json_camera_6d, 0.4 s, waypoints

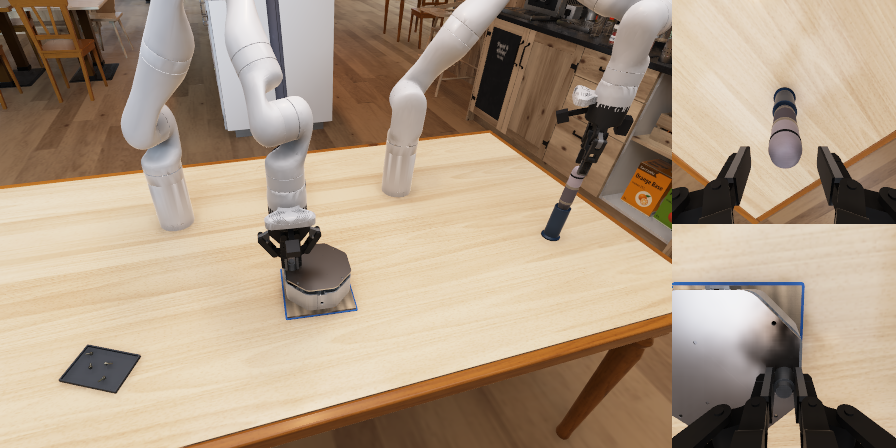R -96 74 846, -2 79 61, -98 10 -16, 16. L 596 -151 953, -3 79 61, 40 -55 73, 56. Camera 1438, 2 -79 -61
{"right": {"position": [-0.096, 0.074, 0.846], "rotation": [0.187, 0.601, -0.777, -0.982, 0.101, -0.159], "gripper": 0.016}, "left": {"position": [0.596, -0.151, 0.953], "rotation": [-0.917, -0.260, 0.301, 0.397, -0.551, 0.734], "gripper": 0.056}}

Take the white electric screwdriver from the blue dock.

{"right": {"position": [-0.095, 0.080, 0.850], "rotation": [0.187, 0.601, -0.777, -0.982, 0.103, -0.157], "gripper": 0.000}, "left": {"position": [0.595, -0.135, 0.965], "rotation": [-0.917, -0.260, 0.301, 0.397, -0.551, 0.734], "gripper": 0.056}}
